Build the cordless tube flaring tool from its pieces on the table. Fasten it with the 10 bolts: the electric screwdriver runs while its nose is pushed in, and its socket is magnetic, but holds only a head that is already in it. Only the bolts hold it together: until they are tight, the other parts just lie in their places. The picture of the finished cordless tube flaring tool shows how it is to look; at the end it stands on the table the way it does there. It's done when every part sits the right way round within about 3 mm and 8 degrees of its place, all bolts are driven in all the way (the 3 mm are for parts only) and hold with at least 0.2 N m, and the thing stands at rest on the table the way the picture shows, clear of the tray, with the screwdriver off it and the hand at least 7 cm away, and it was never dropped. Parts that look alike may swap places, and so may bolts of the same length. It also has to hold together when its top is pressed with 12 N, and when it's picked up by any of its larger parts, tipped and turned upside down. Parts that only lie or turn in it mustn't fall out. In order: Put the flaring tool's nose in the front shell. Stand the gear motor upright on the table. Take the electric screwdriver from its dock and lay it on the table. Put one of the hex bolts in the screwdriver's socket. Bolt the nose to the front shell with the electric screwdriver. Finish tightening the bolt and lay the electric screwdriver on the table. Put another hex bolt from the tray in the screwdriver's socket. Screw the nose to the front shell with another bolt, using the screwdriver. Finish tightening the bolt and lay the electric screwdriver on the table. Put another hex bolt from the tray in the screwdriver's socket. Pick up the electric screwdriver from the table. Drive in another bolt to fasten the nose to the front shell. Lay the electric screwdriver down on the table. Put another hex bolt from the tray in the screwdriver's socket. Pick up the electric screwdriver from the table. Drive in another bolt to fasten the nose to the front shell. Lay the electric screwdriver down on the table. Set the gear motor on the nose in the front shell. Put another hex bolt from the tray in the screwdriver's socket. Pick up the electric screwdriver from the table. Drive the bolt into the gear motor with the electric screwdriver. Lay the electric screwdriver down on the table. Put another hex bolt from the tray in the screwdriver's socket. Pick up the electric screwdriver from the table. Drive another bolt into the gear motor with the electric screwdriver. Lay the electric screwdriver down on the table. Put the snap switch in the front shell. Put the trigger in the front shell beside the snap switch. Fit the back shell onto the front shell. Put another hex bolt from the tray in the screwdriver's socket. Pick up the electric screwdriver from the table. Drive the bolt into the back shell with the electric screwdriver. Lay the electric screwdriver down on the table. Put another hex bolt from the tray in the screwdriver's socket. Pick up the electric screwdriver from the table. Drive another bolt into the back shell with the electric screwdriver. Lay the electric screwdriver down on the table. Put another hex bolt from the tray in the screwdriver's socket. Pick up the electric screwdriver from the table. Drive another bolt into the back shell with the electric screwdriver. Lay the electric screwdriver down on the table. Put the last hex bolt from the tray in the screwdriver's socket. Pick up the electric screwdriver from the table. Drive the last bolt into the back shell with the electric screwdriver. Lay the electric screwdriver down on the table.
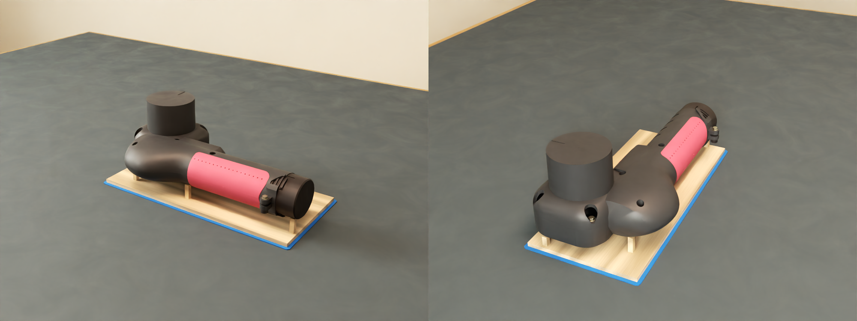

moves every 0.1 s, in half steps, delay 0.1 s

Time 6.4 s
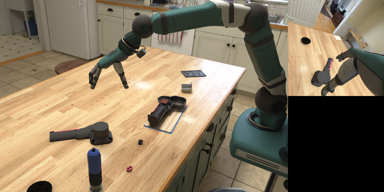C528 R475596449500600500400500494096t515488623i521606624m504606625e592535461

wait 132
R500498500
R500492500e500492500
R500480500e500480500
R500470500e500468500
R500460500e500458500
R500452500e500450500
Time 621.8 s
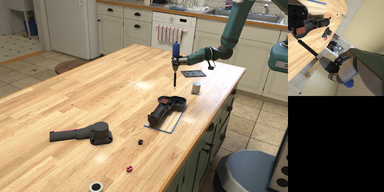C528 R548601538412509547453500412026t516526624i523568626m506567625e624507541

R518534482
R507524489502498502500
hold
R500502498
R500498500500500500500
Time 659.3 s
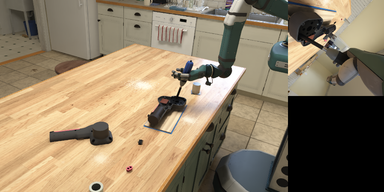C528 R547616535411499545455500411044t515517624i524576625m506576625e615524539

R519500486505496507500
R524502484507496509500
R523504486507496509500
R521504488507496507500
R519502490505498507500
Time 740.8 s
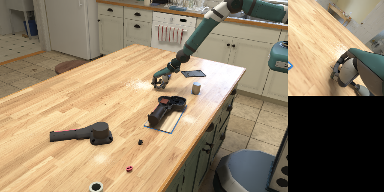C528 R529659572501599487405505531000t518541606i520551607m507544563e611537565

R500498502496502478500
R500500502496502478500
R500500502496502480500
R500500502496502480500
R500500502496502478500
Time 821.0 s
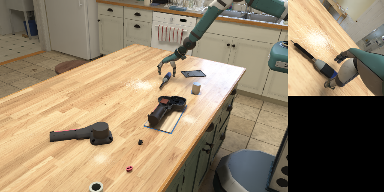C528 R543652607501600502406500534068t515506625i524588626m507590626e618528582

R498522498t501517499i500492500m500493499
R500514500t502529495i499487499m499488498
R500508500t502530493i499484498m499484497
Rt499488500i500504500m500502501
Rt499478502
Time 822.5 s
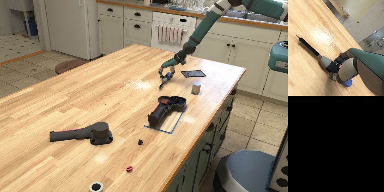C528 R543656607501600502406500533026t515529623i523570625m506570624e617530582

Ri499486496
R500498504
hold
hold
hold
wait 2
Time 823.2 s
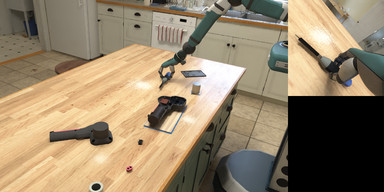C528 R543656607501600503406500533026t515529623i523570625m506571624e617530582

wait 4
R500496500
R501480494
R499458488500496500500
R488434479508484499500
R470422471516472497500
R453428466522462496500
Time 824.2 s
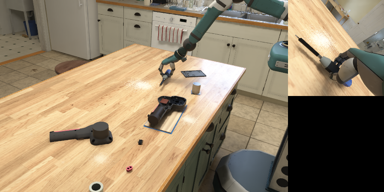C528 R541647605501600506403499526026t515529623i523570625m506571624e619522579

R443442463526456496500
R444452453528452499500
R453456442530452501500
R456454432530454505500
R457450424530454507500
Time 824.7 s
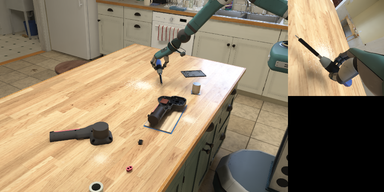C528 R529634596497596528401499490026t515529623i523570625m506571624e619519572

R459448418529454511500
R467450415531456513500
R480452414531458515500
R492452413530458519500
R500454410530460523500t502525491
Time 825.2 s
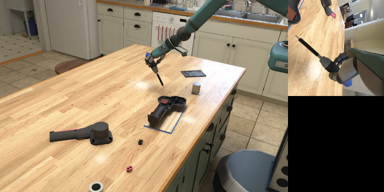C528 R519622576473584547413499451026t516529623i524570625m506571624e619514561

R508458410530462525500
R518460411530464527500
R528458414529466531500
R540458417529468535500
R547462420529472537500
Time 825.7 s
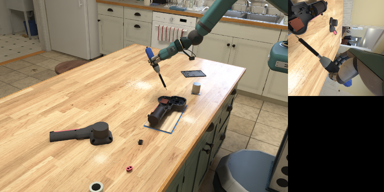C528 R520610554439559553434499425026t516529623i524570625m506571624e624506551

R555470427528474541500
R560478433526476543500
R566486440526480545500
R567494446524482544500
R556512455519488536500
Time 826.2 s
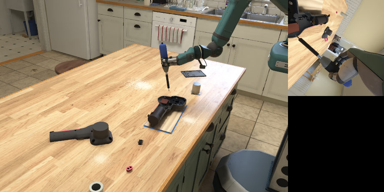C528 R536601533412514545454500411026t516529623i524570625m506571624e624507540

R539528463512490525500
R522534474505494512500
R510528483
R503516492500498502500
hold
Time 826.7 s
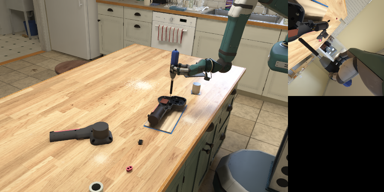C528 R543606526408498540460500408026t516529623i524570625m506571624e620516535

hold
hold
hold
hold
hold
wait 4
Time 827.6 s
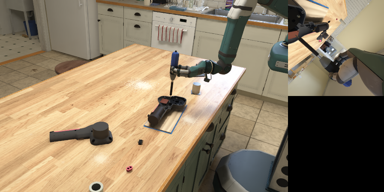C528 R543607525408497540460500408026t516529623i524570625m506571624e619517535

hold
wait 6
R502504500
R504518500
R504526500500500498500
R504518500
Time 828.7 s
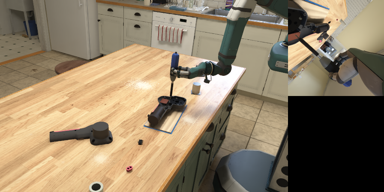C528 R543610525408498540460500408026t516529623i524570625m506571624e618520535

Ri498485496
Rt501525491
hold
hold
R500498500
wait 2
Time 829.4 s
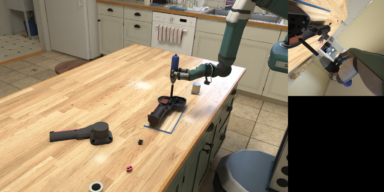C528 R544611525408498540460500408026t515529623i523570625m506571624e618520535

hold
hold
Rm500490497
hold
hold
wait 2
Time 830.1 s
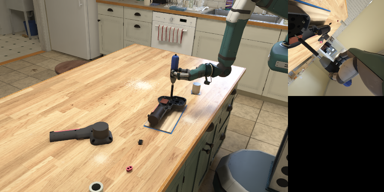C528 R544611525408498540460500408026t515529623i523570625m507571624e618520535

hold
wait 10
R498500498
R496502496
R498504498
R500506500
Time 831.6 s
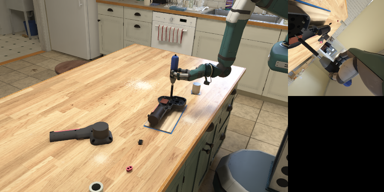C528 R543612525408498540460500408026t515529623i523570625m507571624e617521534

R500506500
R500506498
hold
hold
hold
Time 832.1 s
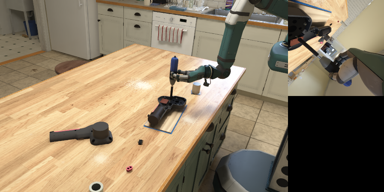C528 R543613525408498539461500408026t515529623i523570625m507571624e617523534

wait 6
Rt502527490m499489497
R502506500t502528489i499484495m499488496
R502514500t503531488i498481495m499485496
R500516500500500500500m499485495
R500512498
R502510498500500500500t504531487
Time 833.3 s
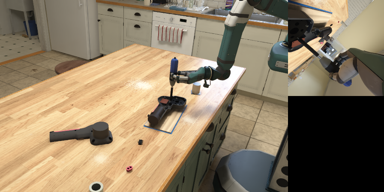C528 R543615525408498539461500408026t514529623i523570625m506570625e616525534

R502508500
hold
R500508500
hold
hold
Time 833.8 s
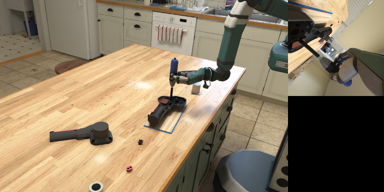C528 R543616524408497539461499408026t514529623i523570625m506570625e615526534

R502506502
hold
Rt506532487
R502508502
hold
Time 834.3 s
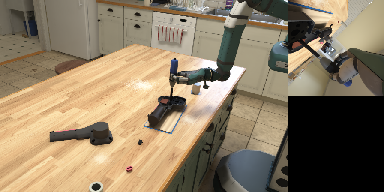C528 R543616524408497539461499408026t514529624i523570625m506570625e615526534

hold
hold
hold
R500508500
hold
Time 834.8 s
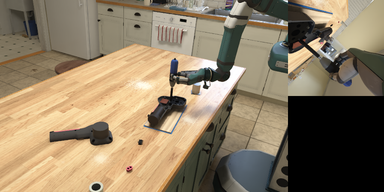C528 R543616525408497539461499408026t514529624i523570625m506570625e615526534

hold
hold
Rt506532487
hold
hold
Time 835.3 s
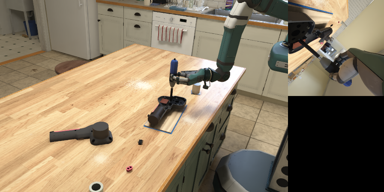C528 R543616524408497539461500408026t514529624i523570625m506570625e615526534

hold
hold
hold
Rt507532487
hold
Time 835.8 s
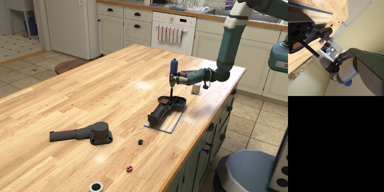C528 R543616524408497539461500408026t514529624i523570625m506570625e615526534

hold
hold
hold
hold
hold
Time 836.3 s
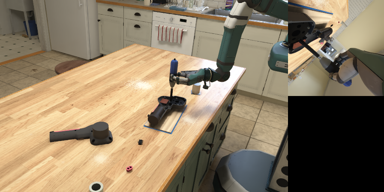C528 R543617524408497539461500408026t514529624i523569625m506570625e615526534

hold
hold
hold
hold
Ri498481494
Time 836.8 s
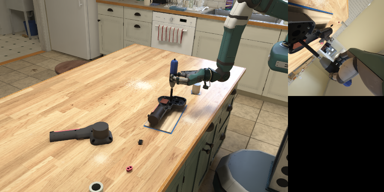C528 R543617524408497539461500408026t514529624i523569625m506570625e615526534

hold
hold
hold
hold
hold
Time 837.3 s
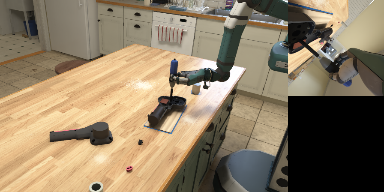C528 R543617524408497539461500408026t514529624i523569625m506570625e615526534

hold
hold
hold
hold
hold
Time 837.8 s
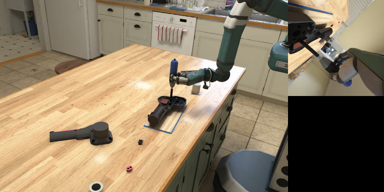C528 R543617524408497539461500408026t514529624i523569625m506570625e615526534

hold
hold
hold
hold
hold
